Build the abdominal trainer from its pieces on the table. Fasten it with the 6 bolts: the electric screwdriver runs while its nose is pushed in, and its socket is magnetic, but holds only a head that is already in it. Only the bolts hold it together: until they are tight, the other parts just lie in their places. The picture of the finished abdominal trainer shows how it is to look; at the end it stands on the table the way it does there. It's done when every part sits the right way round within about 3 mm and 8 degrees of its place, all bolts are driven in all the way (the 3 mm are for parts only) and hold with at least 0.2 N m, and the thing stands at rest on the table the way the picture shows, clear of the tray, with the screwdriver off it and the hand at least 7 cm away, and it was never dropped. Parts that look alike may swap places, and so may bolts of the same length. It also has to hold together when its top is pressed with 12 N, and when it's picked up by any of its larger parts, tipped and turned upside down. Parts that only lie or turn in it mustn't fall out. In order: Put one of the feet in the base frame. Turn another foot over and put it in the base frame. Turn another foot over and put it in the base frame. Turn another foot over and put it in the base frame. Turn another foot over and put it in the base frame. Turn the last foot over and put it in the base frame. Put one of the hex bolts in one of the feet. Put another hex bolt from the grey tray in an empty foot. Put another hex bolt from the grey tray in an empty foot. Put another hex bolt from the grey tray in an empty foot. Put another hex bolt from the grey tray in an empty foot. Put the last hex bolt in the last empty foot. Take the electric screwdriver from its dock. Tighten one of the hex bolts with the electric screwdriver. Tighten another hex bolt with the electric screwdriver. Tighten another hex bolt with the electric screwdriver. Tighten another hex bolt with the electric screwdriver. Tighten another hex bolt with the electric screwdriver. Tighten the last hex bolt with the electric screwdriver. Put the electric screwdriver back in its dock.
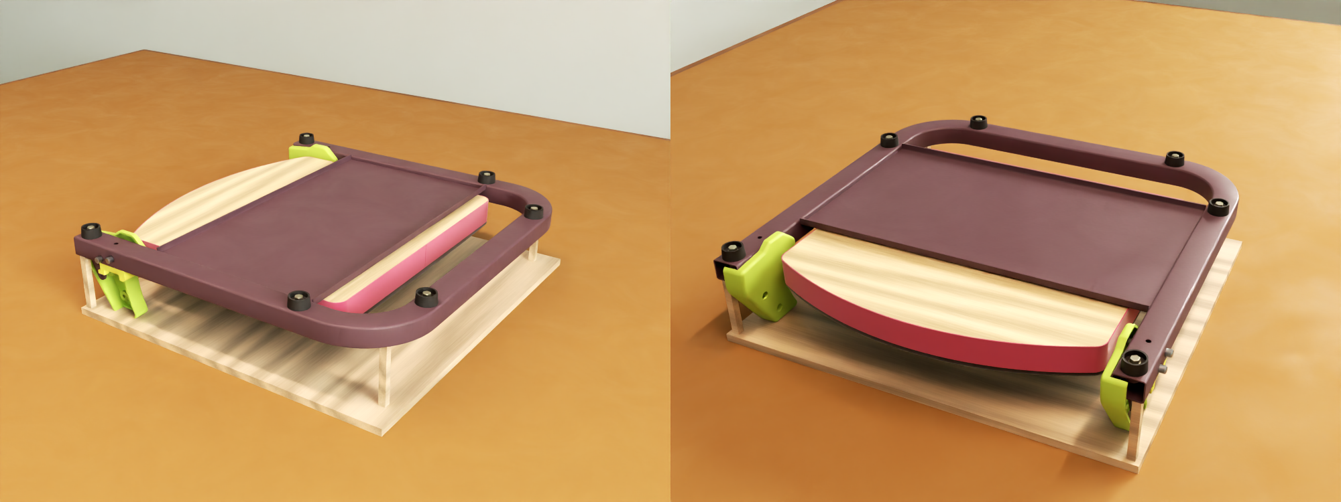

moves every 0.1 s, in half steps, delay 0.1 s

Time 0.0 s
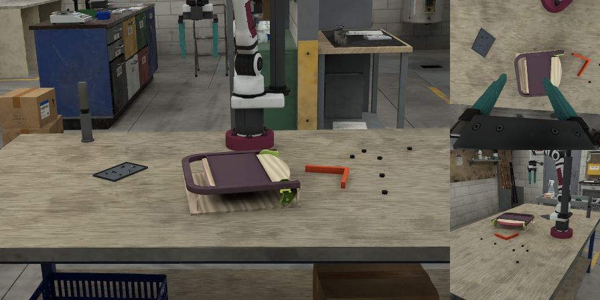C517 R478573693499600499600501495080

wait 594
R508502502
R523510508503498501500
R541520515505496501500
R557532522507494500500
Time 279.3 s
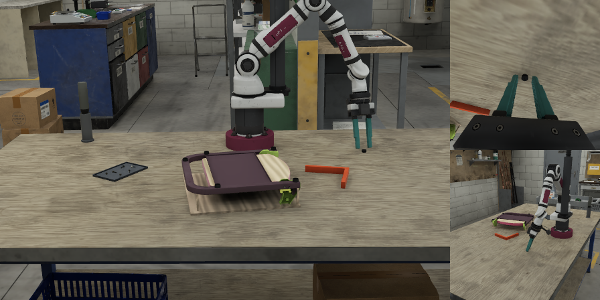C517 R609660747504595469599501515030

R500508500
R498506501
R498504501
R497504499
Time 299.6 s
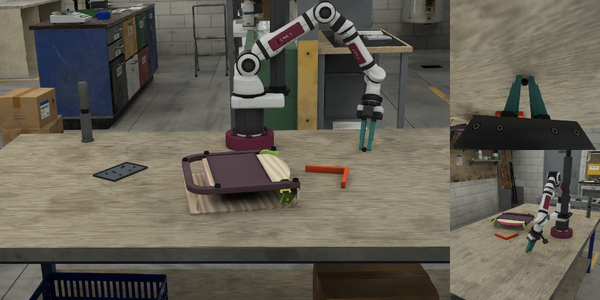C517 R610662748481590462590501456015

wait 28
R500498500
R500490500
R498482497
R490472490501504502500
R477466484505512504500
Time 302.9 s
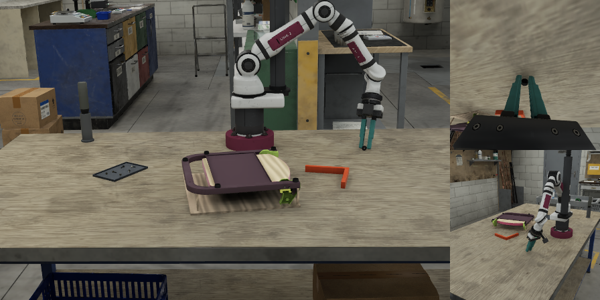C517 R609660748481590462590501456015

R454466473510520506500
R439470464513526506500
R431472457514532508500
R429476453516534507500
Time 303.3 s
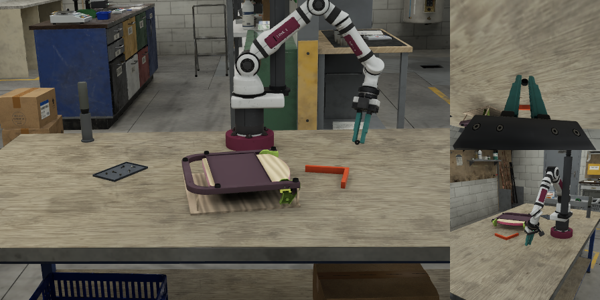C517 R601653743474592470584506446015

R426480448519536505500
R425482447518536503500
R424482449520534502500
R426484453521534500500
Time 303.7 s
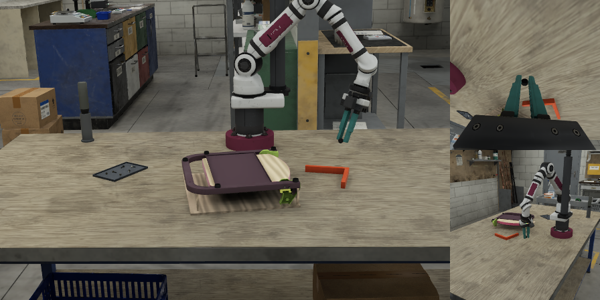C517 R585649734467594490568517428015

R429486453520534498500
R432486454519532496500
R434486455519532493500
R437486456518532492500
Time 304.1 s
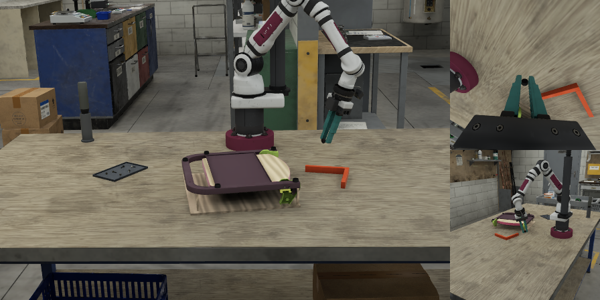C517 R571646725470595512550527417015

R440486452519532489500
R440488449518530487500
R438490446516530484500
R437492447513530483500
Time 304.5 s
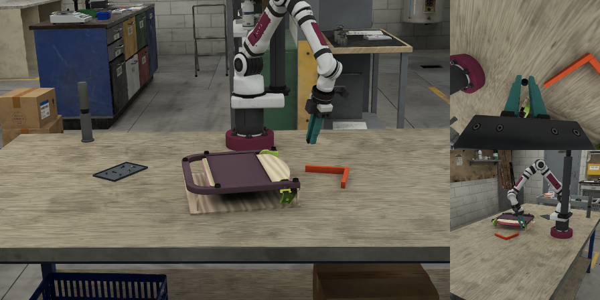C517 R558643716484593531533535412015

R438494446512530481500
R437496444511530480500
R437494444509530479500
R435492443506530478500
